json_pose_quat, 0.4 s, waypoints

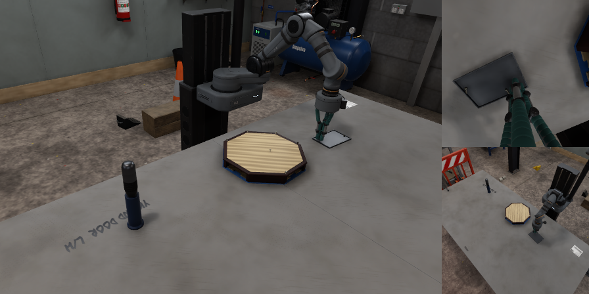R 532 131 15, 0 0 -100, 21 -98 0, 5. Base. Camera 1183 -1042 715, -63 58 -52, 66 75 4
{"arm": {"position": [0.532, 0.131, 0.015], "rotation": [0.001, 0.994, 0.105, -0.001], "gripper": 0.005}, "base": [0.000, 0.000, 0.000]}

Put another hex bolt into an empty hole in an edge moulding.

{"arm": {"position": [0.532, 0.131, 0.021], "rotation": [0.001, 0.981, 0.194, 0.000], "gripper": 0.000}}
